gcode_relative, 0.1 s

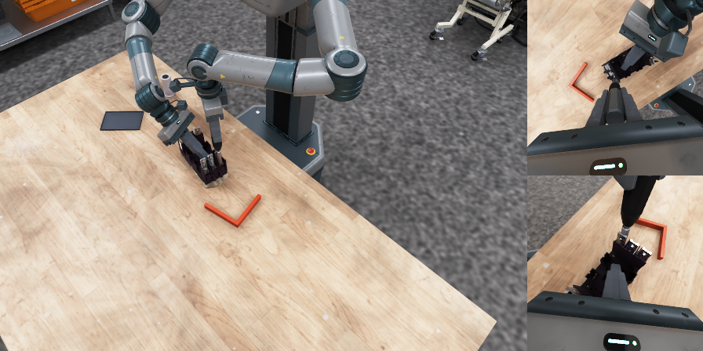R 575 242 63, -23 57 -79, 93 37 0, 0. L 557 303 212, -1 1 -100, -50 -87 0, 29. Base. Camera 1005 968 1083, -41 -42 -81, -72 70 0

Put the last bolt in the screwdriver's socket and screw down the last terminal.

T2 G91 G1 X0.0 Y0.0 Z2.0 A0.0 B0.0 C0.0 S0.2
